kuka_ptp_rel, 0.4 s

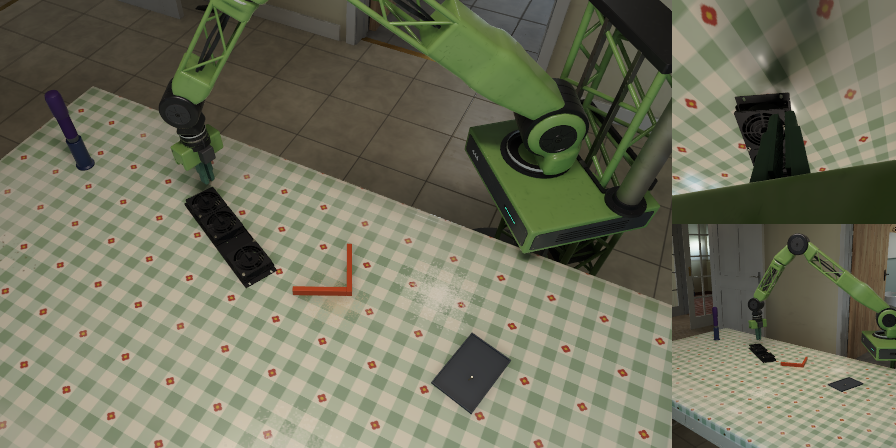R joints 13 48 101 5 35 -140, 850 -167 47, -5 7 -100, -84 -54 1, 6. Torso joints 605. Base. Camera 778 847 1084, -15 -61 -78, -97 24 0

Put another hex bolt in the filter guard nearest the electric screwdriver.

PTP_REL {A1 0.19, A2 1.14, A3 -0.10, A4 0.12, A5 -1.02, A6 -0.35}
GRIP(0.0)
